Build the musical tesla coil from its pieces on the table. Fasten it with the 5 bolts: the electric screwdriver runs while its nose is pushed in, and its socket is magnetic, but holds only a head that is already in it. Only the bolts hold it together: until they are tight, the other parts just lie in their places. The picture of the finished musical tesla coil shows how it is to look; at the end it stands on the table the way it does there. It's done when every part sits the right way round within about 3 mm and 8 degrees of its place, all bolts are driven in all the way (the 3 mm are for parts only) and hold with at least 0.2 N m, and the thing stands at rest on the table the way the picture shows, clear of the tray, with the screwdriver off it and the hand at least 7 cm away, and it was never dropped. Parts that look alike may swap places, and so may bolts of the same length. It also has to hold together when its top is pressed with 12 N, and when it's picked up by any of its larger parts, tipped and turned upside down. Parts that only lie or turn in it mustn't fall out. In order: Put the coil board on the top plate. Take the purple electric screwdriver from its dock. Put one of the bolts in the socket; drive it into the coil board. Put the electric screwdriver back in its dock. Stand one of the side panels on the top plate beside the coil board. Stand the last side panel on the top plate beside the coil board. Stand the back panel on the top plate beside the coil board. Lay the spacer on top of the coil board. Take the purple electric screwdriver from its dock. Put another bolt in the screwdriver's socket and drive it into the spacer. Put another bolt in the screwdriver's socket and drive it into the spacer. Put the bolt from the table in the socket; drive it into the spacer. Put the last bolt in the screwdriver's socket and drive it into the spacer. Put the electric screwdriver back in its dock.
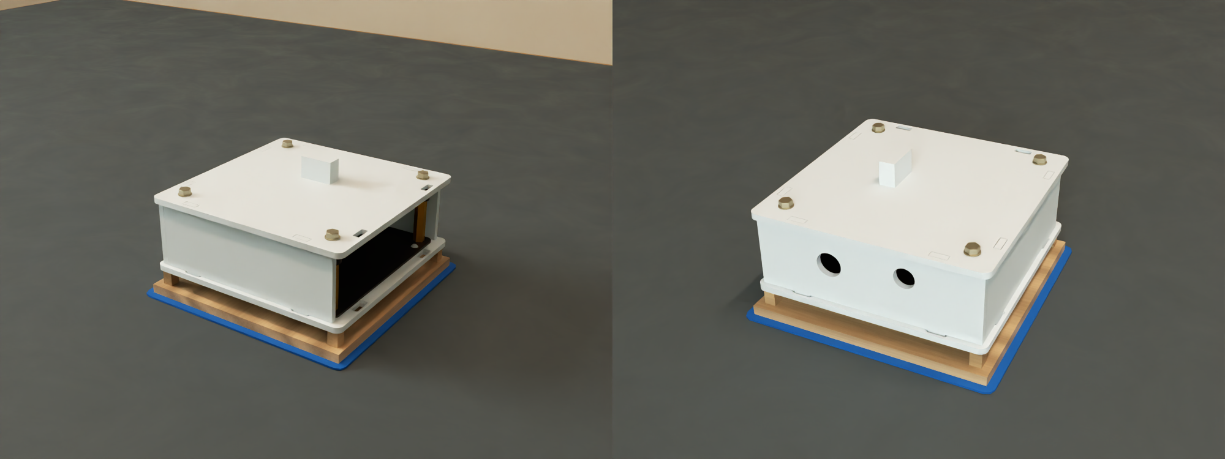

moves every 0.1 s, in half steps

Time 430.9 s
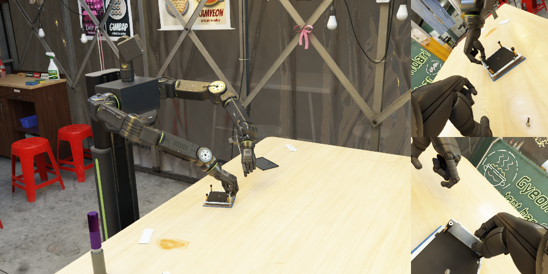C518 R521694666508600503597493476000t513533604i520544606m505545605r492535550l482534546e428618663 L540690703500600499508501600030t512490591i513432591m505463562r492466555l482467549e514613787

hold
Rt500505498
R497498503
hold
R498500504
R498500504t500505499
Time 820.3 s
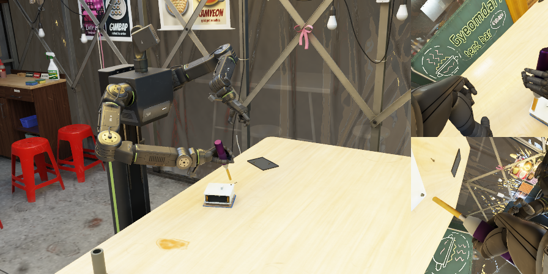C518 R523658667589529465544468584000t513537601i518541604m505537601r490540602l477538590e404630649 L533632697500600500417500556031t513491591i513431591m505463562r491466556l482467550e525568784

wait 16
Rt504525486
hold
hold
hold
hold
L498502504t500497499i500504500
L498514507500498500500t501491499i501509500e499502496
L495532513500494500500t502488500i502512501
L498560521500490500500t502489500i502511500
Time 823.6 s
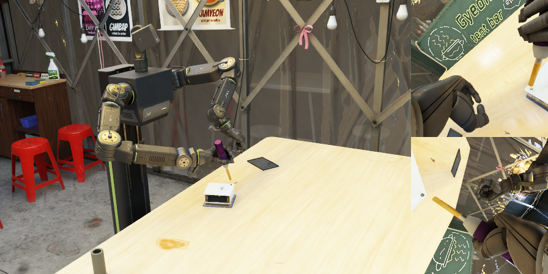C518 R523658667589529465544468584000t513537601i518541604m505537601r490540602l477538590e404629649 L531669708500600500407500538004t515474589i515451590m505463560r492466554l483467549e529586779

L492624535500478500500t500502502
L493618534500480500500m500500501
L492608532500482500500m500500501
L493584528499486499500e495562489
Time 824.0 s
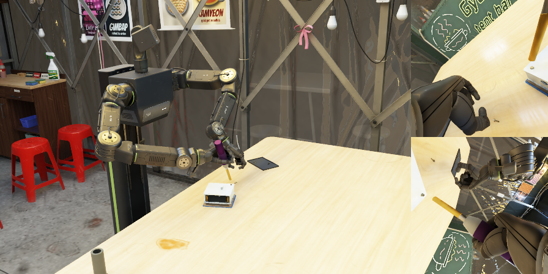C518 R523658666589529465544468584000t513537601i518541604m505537601r490540602l477538590e404630649 L530688713500600500404500527009t515476591i515445592m505464562r492466555l482467550e529599776

L495558521499490499500
L497532514
L497516508500496500500
L498504504
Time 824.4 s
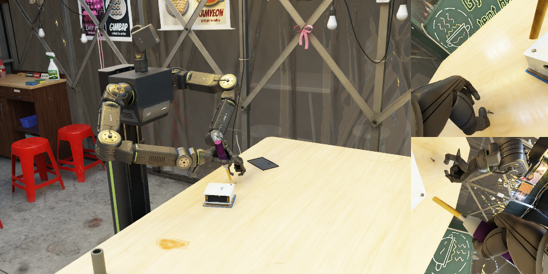C518 R523658667589529465544468584000t513537601i518541604m505537601r490540602l477538590e404629649 L530696715501600500403501523009t515476591i515445592m505464562r492466555l482467550e528604775

hold
hold
hold
hold
hold
hold
hold
hold
hold
Ri497477485
hold
hold
hold
hold
hold
hold
hold
hold
hold
hold
hold
hold
hold
hold
hold
hold
hold
hold
hold
hold
hold
hold
hold
hold
hold
hold
hold
hold
hold
hold
hold
hold
hold
hold
hold
Rl499499500
hold
hold
hold
Rl499498499
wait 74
L497498503501502501500
R498494504 L496500501503504503500
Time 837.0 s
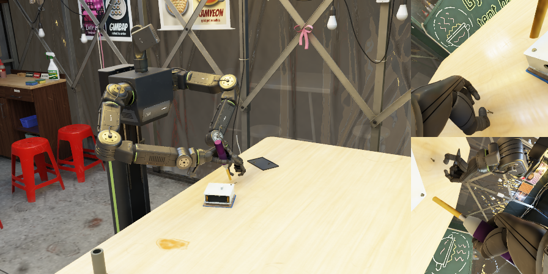C518 R523658667589529465544468584000t513537601i518541604m505537601r490540602l477539590e404629649 L530696715500600500403500522009t515476591i515445592m505464562r492466555l482467550e528604775

R498490504 L492500500507510510500
R498486504 L487502498512516516500e504508510
R497486506503502500500 L486504500518524522500
R497486508 L486506500519528526500
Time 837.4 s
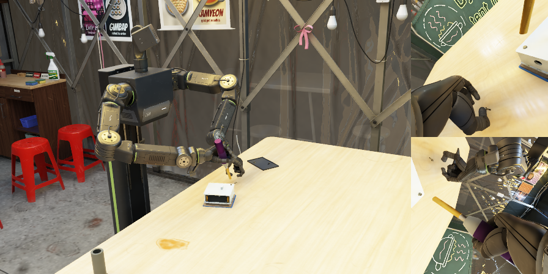C518 R523657667589529464544468584000t513537601i518541604m505537601r490540602l477539590e404629649 L528696715494600506405492529009t515476591i515445592m505464562r492466555l482467550e529604776

R497488514504502499500 L490506501519532529500
R497486517504504499500e498516507 L494504503516534529500
R495488524507504499500 L500500506513536529500
R495488530510504499500e498520510 L505498509510538529500
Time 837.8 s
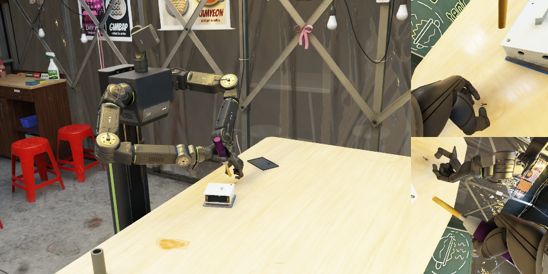C518 R523656668588530464545466582000t513537601i518541604m505537601r490540602l477539590e402632650 L526697715482597518412476542009t515476591i515445592m505464562r492466555l482467550e529604778

R495492535511506498500 L511496512508538529500
R494494538513506496500 L518496516503540527500
R496498539514508498500 L525496523499540528500
R496502539514508498500 L530496529495540527500
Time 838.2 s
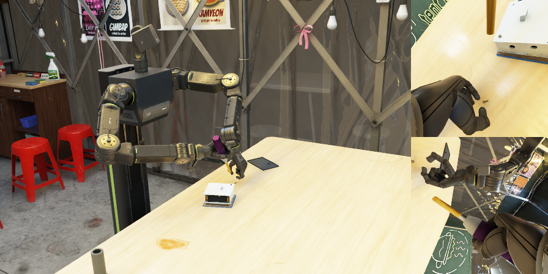C518 R522655674588530463547459578000t513537601i518541604m505537601r490540602l477539590e403634651 L529697718471592528430460560009t515476591i515445592m505464562r492466555l482467550e531604782

R494504541516508496500 L537496537492540524500
R494506544516508496500 L541496541488542519500
R493506545517508498500 L549496547484542518500
R493506542517508498500 L555494553480542513500
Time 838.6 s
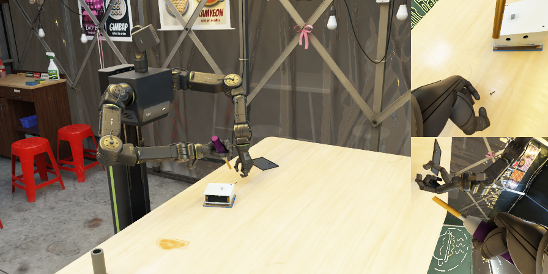C518 R522656680587532462549451572000t513537601i518541604m505537601r490540602l477539590e404636652 L535696723467589530451456575009t515476591i515445592m505464562r492466555l482467550e533607792

R494506541517508498500 L560496559477542511500
R496506539516508496500 L567498566474542505500
R496506542516508496500 L570500572473540501500e499530578
R496504542516510496500 L574502579472538496500
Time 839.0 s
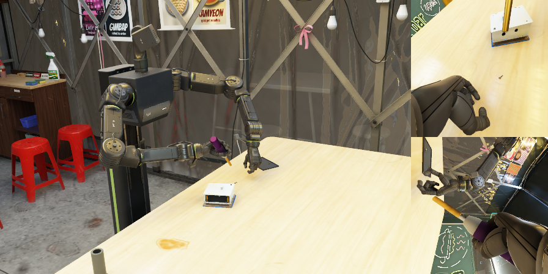C518 R521657686586534461551444565000t513537601i518541604m505537601r490540602l477539590e406640655 L545696733469591526472465589009t515476591i515445592m505464562r492466555l482467550e534612805

R496504542516510496500 L575500586471536492500
R494506538514508498500 L576496593471536486500
R496504534514506498500 L579494602469534482500
R495502530511506498500 L579492605470532476500e482518580
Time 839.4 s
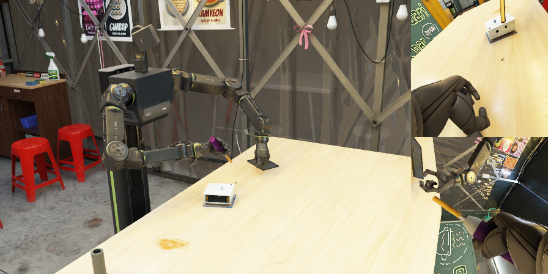C518 R521658692585535460553438558000t513537601i518541604m505537601r490540602l477539590e407644658 L558696746478596516489481597009t515476591i515445592m505464562r492466555l482467550e532616818

R496500525511506498500 L577492606473528474500
R496500523l499499500 L572492600476524471500
R497500517507504499500 L559492587480520472500
R497498514 L544494568485516478500
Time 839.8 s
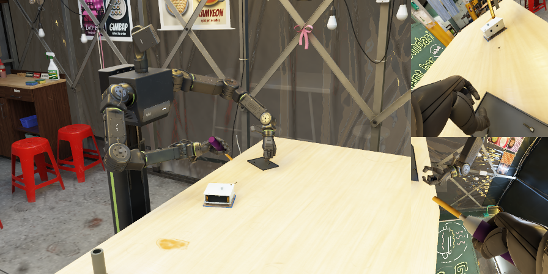C518 R521659696584536459554435553000t513537601i518541604m505537601r490540602l477539590e409647660 L570695761493600504501496600009t515476591i515445592m505464562r492466555l482467550e529618830

R496498507 L528494545491512484500
L515496525
R496498501
hold
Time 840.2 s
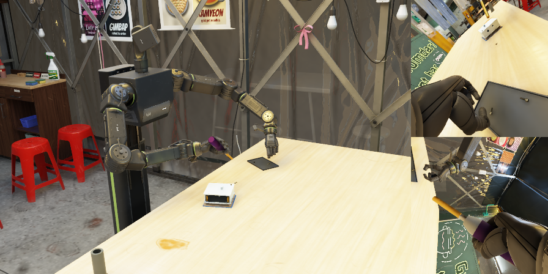C518 R520659697584536459554434552000t513537601i518541604m505537601r490540602l477539590e409647660 L575695767500600500506500600009t515476591i515445592m505464562r492466555l482467550e528619833

hold
hold
hold
hold
Rl500498499
hold
hold
hold
Rl499499500
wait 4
L497504500
L499512501
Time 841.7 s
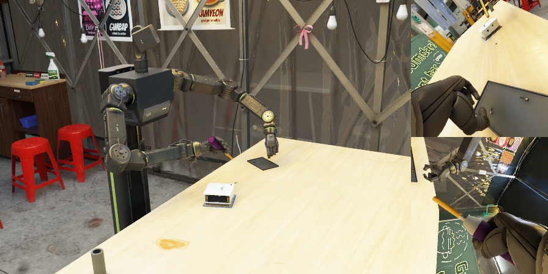C518 R520659697584536459554434552000t513537601i518541604m505537601r490540602l477539590e409648660 L575695767500600500506500600009t515476591i515445592m505464562r492466555l482467550e528619833

L498524504
L498534504
L498538504
L497536503
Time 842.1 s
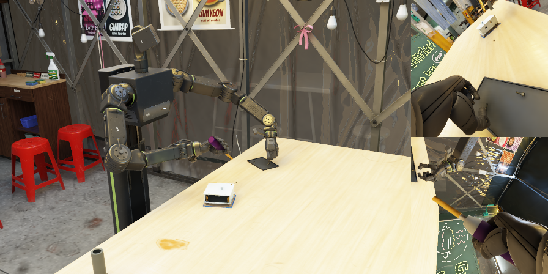C518 R520659697584536459554434552000t513537601i518541604m505537601r490540602l477539590e409648660 L575701767500600500506500600009t515476591i515445592m505464562r492466555l482467550e528622832

L499528501500498500500
L497518500
L497510500
hold
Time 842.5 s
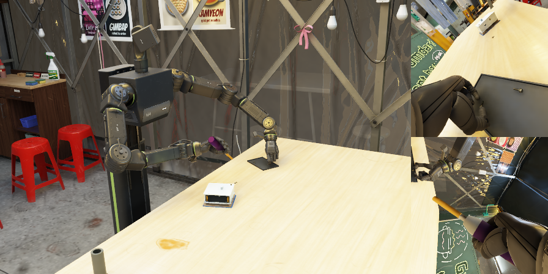C518 R520659697584536459554434552000t513537601i518541604m505537601r490540602l477539590e409648660 L575704768500600500505500600009t515476591i515445592m505464562r492466555l482467550e527625830

hold
R497498500
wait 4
L499502501
L499504501
L499506501
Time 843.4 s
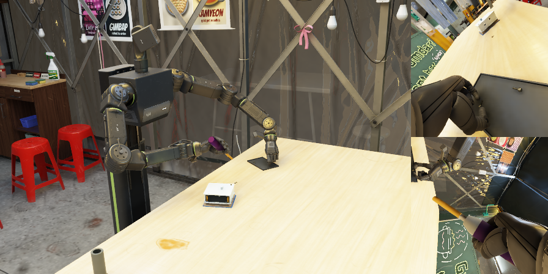C518 R520659697584536459554434552000t513537601i518541604m505537601r490540602l477539590e409648661 L575705768500600500505500600009t515476591i515445592m505464562r492466555l482467550e527625830

L499504501
L497498500
hold
hold
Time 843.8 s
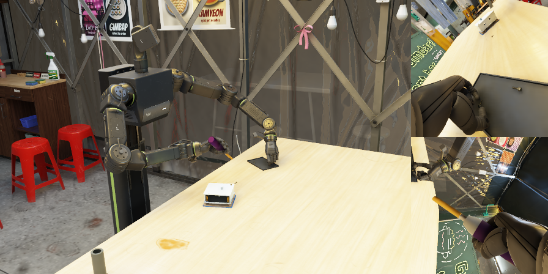C518 R520659697584536459554434552000t513537601i518541604m505537601r490540602l477539590e409648661 L575705768500600500505500600008t515476591i515446591m505464562r492466555l482467550e527625829

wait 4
L499498501
Li500499501
L499500501i500501500
L497502500t500497499i500503499m500500499r500500499l500500499
Lt500495498i500504498m500500497r500500497l500500498
L497500500
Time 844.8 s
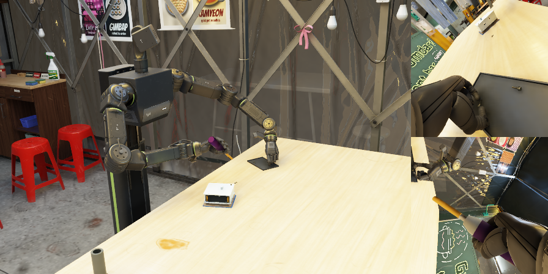C518 R520659697584536459554434552000t513537601i518541604m505537601r490540602l477539590e409648661 L575705768500600500505500600005t515474590i515448591m505464561r492466554l482467549e527625829

Li500503499m500500497l501500498
Lm500500497r500500498l501500498
L497500500r500500498
Lt500499500i500502500m500500497r500500498l500500498
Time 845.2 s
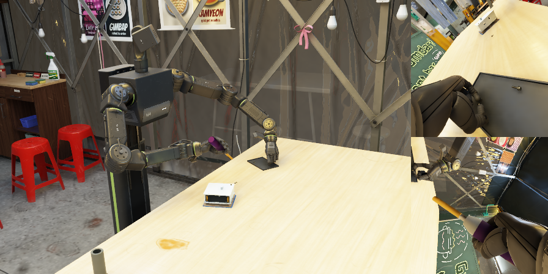C518 R520659697584536459554434552000t513537601i518541604m505537601r490540602l477539590e409648661 L575705768500600500505500600001t515471589i515450590m505464557r492466551l483467547e527626829

L497498500t500498500r500500498
Lm500500498r500499498l500499498
Lm500499499
Li500501500m500499499r500499499
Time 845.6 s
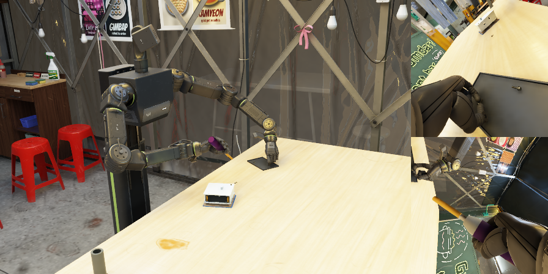C518 R520659697584536459554434552000t513537601i518541604m505537601r490540602l477539590e409648661 L575705768500600500505500600000t515469589i516452590m505463555r492465549l482466545e527626829

Lr500499499l500499499
Li500501501l500499500
Lm500500501r499500500
L497500500t500500501m500500502r500500501l500500501
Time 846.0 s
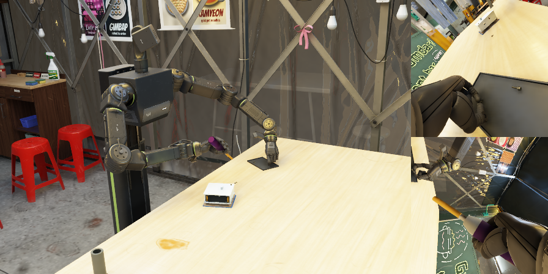C518 R520659697584536459554434552000t513537601i518541604m505537601r490540602l477539590e409648661 L575705768500600500505500600000t515469589i516452590m505463554r492465549l482465544e527626829

Li500499501r500501502l500501502
Lm500501503r500501502
Lt500501501i500498501r500501502l500501502
Lm500500503r500500503l500500502
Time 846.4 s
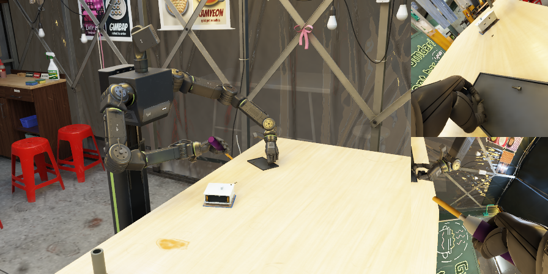C518 R520659697584536459554434552000t513537601i518541604m505537601r490540602l477539590e409648661 L575705768500600500505500600000t515469590i516452590m505464558r492466551l482467546e527626829

Lm500500503l500500502
Lr500500502
Lm500500502l500501501
Lr500500501
hold
Lr500500501l501500501
Lt500499500i500501501
Lt500497499i500503500m500500498r500500498l500499499
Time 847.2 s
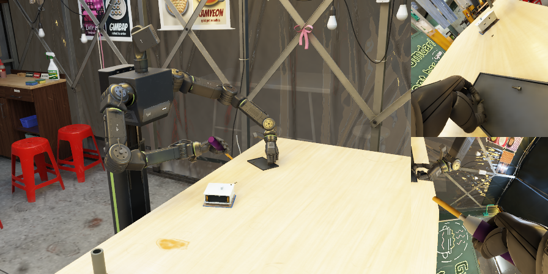C518 R520659697584536459554434552000t513537601i518541604m505537601r490540602l477539590e409648661 L575705768500600500505500600000t515469590i516452590m505463561r492466554l482467549e527626829

Li500503499m500500497l500500498
Lt500497499i500503499
Lm500500497r500500498l500500498
Lt500501501i500499502r500500498
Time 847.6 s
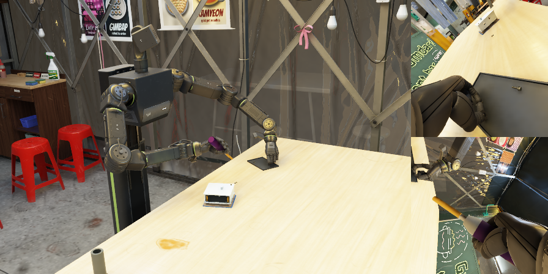C518 R520659697584536459554434552000t513537601i518541604m505537601r490540602l477539590e409648661 L575705768500600500505500600000t515467589i516454590m505463558r492466552l482467547e527626829

Lm500500499l500499499
Lt500502501m500500502r500500501l500500501
Lm500500503r500500502
Li499498501l500500502
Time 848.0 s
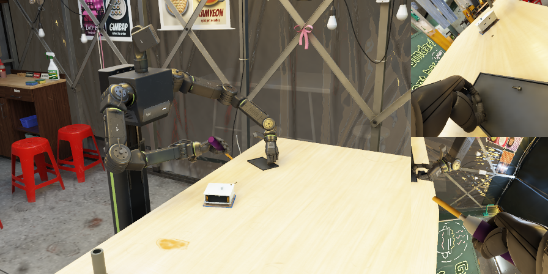C518 R520659697584536459554434552000t513537601i518541604m505537601r490540602l477539590e409648661 L575705768500600500505500600000t515468590i516454591m505464558r492466552l482467547e527626829

Lm500500502r500500502
Lt500499500i500501500
Lt500496499i500502500m500500499r500500499l501500499
Lm500500497r500500498l500500498
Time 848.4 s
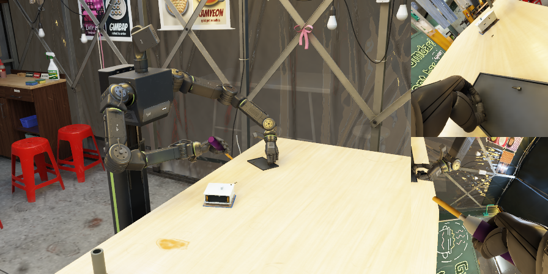C518 R520659697584536459554434552000t513537601i518541604m505537601r490540602l477539590e409648661 L575705768500600500505500600000t515467590i516455590m505464560r492466553l482467548e527626829

hold
Li500502499m500500497r500500498l500500498
Lr500500498
Lm500500498r500500498l500499498
Lm500499498r500499498
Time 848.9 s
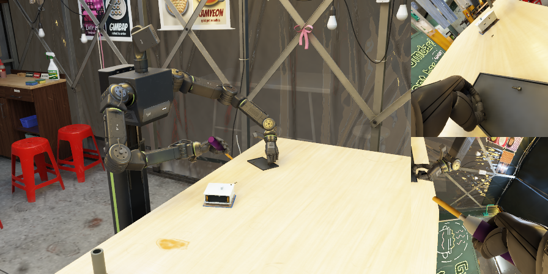C518 R520659697584536459554434552000t513537601i518541604m505537601r490540602l477539590e409648661 L575705768500600500505500600000t515466590i516455590m506463555r492466550l482466545e527626829

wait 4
L497500500500502500500
L497498500500504500500
L497496500500512500500
L497496500500520500500
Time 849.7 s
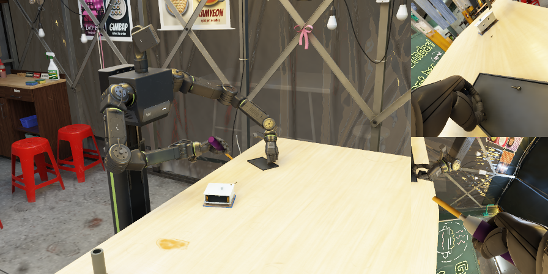C518 R520659697584536459554434552000t513537601i518541604m505537601r490540602l477539590e409648660 L575705768499600500508500600000t515466589i516455590m506463554r492465549l482466544e527626829

L499496499500530500500i501503499
L499498499500534500500
L497498500500532500500
L496498498500526500500
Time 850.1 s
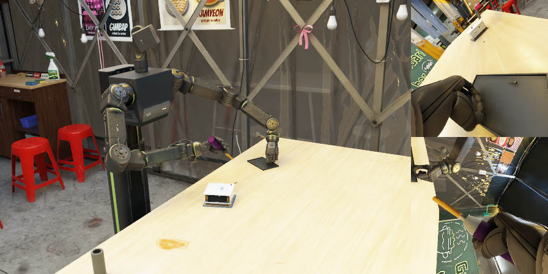C518 R520659697584536459554434552000t513537601i518541604m505537601r490540602l477539590e409648660 L575705768499600500524500597000t515466590i516455591m506463554r492465549l482466544e528627824

Lt501497499
hold
hold
hold
